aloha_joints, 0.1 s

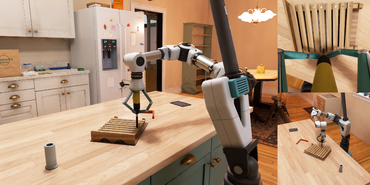R joints 131 14 -103 93 -68 83 -12, 517 84 97, 1 -1 -100, -5 -100 1, 20, tips 0 -17 166, 16 8 166, -13 7 166. Torso joints 153. Base. Camera -239 854 446, 68 -70 -20, -72 -69 -1
[2.278, 0.238, -1.804, 1.626, -1.179, 1.442, -0.207, 0.11, 0.000, -0.017, 0.166, 0.016, 0.008, 0.166, -0.013, 0.007, 0.166, 0.153, 0.000, 0.000, 0.000]

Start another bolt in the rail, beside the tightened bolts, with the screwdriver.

[2.315, 0.231, -1.808, 1.695, -1.232, 1.412, -0.131, 0.03, 0.000, 0.005, 0.151, -0.012, -0.008, 0.142, 0.005, -0.006, 0.151, 0.153, 0.000, 0.000, 0.000]
